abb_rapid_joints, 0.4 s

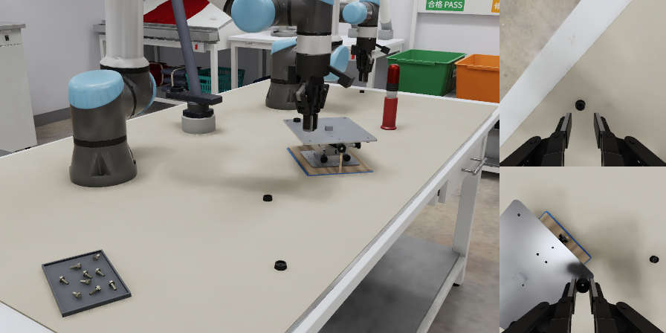R joints 21 4 120 124 90 21, 440 -135 127, 1 -1 -100, 0 -100 1, 18. L joints -89 -2 137 136 90 -46, 201 776 67, 0 -1 -100, 69 -73 0, 33. Camera 962 -1166 433, -52 78 -34, 83 56 0
T_ROB_R: MoveAbsJ [20.6,4.1,119.9,124.2,90.2,20.6], vmax, fine, tool0;
T_ROB_R: g_MoveTo 18.3;
T_ROB_L: MoveAbsJ [-89.2,-1.5,137.4,136.1,90.2,-46.0], vmax, fine, tool0;
T_ROB_L: g_MoveTo 32.5;

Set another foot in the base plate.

T_ROB_R: MoveAbsJ [20.6,4.5,120.3,124.9,90.2,20.6], vmax, fine, tool0;
T_ROB_R: g_MoveTo 9.9;
T_ROB_L: MoveAbsJ [-89.1,-0.4,137.9,137.7,90.2,-45.8], vmax, fine, tool0;
